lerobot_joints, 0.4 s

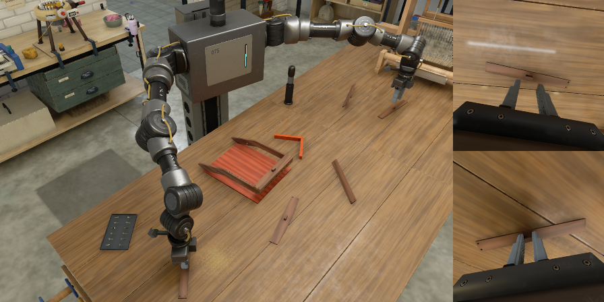R joints 87 30 -123 36 -66 25 43, 638 -482 19, 0 0 -100, -86 51 0, 17. L joints 94 62 -132 32 -68 34 73, 416 778 67, 0 0 -100, -13 99 0, 34. Torso joints 678. Base. Camera 1226 -648 1008, -65 37 -66, 51 86 -3
{"right_j1.pos": 87.0, "right_j2.pos": 30.1, "right_j3.pos": -122.8, "right_j4.pos": 36.0, "right_j5.pos": -65.9, "right_j6.pos": 25.4, "right_j7.pos": 42.6, "right_grip.pos": 15, "left_j1.pos": 93.7, "left_j2.pos": 62.3, "left_j3.pos": -132.4, "left_j4.pos": 32.1, "left_j5.pos": -68.3, "left_j6.pos": 33.5, "left_j7.pos": 72.9, "left_grip.pos": 31, "t1.pos": 678.4, "forward.pos": 0.0, "left.pos": 0.0, "turn_left.pos": 0.0}

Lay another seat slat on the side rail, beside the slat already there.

{"right_j1.pos": 90.2, "right_j2.pos": 32.5, "right_j3.pos": -120.1, "right_j4.pos": 42.5, "right_j5.pos": -68.8, "right_j6.pos": 21.8, "right_j7.pos": 44.5, "right_grip.pos": 0, "left_j1.pos": 93.7, "left_j2.pos": 62.3, "left_j3.pos": -132.4, "left_j4.pos": 32.1, "left_j5.pos": -68.2, "left_j6.pos": 33.5, "left_j7.pos": 72.9, "left_grip.pos": 31, "t1.pos": 678.4, "forward.pos": 0.1, "left.pos": 0.0, "turn_left.pos": 0.0}
